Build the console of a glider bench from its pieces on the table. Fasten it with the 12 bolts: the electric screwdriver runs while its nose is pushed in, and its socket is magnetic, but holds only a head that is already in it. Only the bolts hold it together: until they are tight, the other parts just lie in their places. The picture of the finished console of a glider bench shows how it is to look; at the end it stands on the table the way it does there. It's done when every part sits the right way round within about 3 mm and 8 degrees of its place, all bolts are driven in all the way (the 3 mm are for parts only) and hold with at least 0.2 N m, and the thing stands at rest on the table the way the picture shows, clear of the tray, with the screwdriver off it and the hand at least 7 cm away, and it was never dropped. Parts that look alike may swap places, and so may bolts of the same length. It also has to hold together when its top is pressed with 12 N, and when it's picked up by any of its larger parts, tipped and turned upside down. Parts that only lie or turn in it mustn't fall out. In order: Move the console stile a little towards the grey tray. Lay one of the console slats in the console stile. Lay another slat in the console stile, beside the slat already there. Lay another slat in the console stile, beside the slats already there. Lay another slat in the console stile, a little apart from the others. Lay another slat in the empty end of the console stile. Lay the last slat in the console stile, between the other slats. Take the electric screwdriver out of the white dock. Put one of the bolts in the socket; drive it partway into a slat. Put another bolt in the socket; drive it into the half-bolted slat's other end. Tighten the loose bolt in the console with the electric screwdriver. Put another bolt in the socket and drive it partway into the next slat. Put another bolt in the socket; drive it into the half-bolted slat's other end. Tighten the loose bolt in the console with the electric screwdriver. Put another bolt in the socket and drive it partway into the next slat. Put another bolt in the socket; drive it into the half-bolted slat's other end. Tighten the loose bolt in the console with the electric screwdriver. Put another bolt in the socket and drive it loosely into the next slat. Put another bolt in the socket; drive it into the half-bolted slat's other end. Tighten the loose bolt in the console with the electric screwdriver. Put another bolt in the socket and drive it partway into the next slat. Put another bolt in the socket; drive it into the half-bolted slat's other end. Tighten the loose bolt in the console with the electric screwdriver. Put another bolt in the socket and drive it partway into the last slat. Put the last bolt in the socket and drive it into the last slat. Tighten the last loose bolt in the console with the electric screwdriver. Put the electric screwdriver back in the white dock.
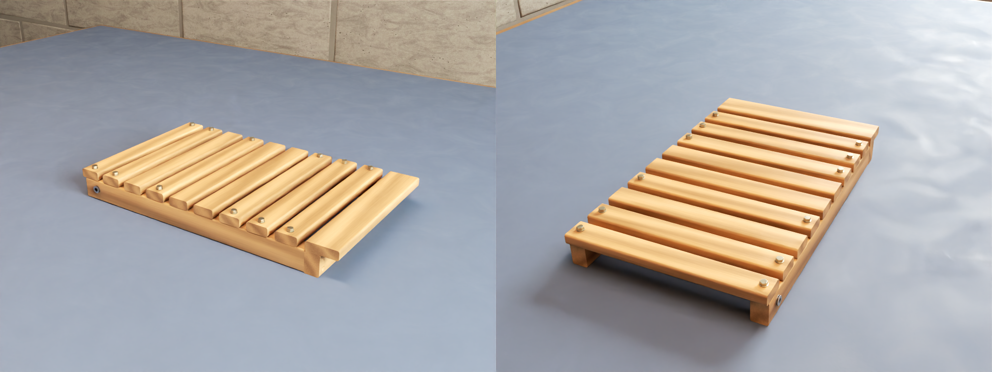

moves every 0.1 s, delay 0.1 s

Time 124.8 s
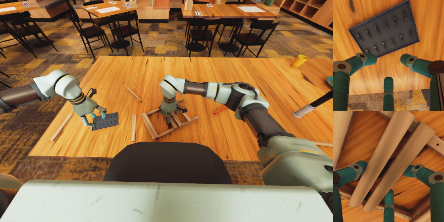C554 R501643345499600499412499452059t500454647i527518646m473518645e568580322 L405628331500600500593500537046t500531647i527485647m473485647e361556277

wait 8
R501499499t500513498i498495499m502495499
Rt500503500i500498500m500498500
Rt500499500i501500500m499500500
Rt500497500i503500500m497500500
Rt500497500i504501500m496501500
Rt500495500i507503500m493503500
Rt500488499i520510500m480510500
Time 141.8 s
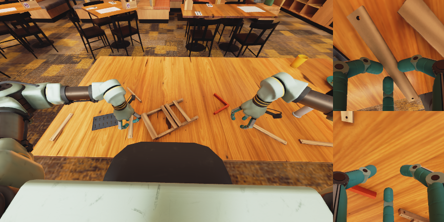C554 R595628328500600500412500452045t500469647i526515647m474515647e636561271 L447636329501600500599499513024t500524633i515490632m484490632e381565305

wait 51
L500498499
L507499500500498500500
L518500502500495500500
L532501504500491501500
L545502506500487501500
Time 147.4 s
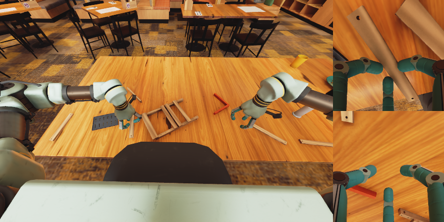C554 R595628328500600500412500452045t500469647i526515647m474515647e636561271 L452637330501600499598500518024t500524633i515490632m484490632e386566309

L554502508500485500500
L559503510501484500500
L559503510501484500500
L556504508501484500500
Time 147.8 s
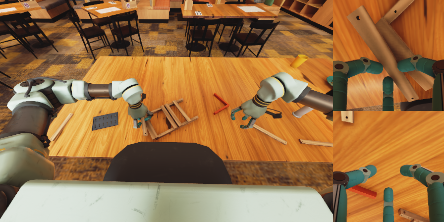C554 R595628328500600500412500452045t500469647i526515647m474515647e636561271 L468638333500600500595500533025t500524633i515490632m484490632e402570319

L548504506500486500500
L537502505500489500500
L524500503
hold
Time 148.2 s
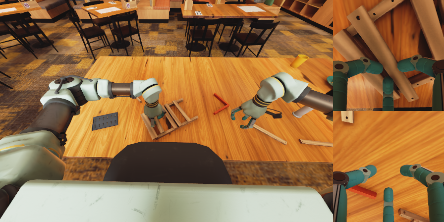C554 R594628327500600500412500452045t500469647i526515647m474515647e636561271 L484639336499600499588501547025t500524633i515490632m484490632e415573324

L504499500501499499500
hold
hold
hold
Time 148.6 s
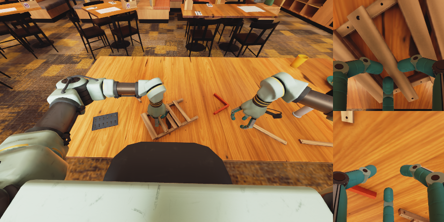C554 R594628327500600500412500452045t500469647i526515647m474515647e636561271 L485639336500600500588500548025t500524633i515490632m484490632e416573324

L499499499500500500500
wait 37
L499500499
L498505500
L497509501
L497511501
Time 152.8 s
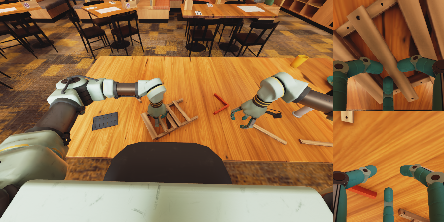C554 R594628327500600500412500452045t500469647i526515647m474515647e636561271 L485640336500600500588500548025t500524633i515490632m484490632e416574324

L498509500
L499506500
L499502499
hold
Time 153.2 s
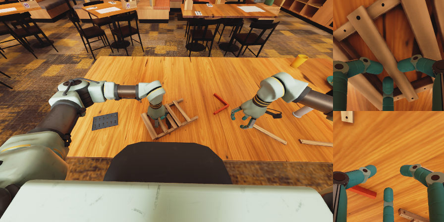C554 R594628327500600500412500452045t500469647i526515647m474515647e636561271 L485644337500600500588500548025t500524633i515490632m484490632e416576323

hold
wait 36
L499499499500501500500
L499499498
L500499498
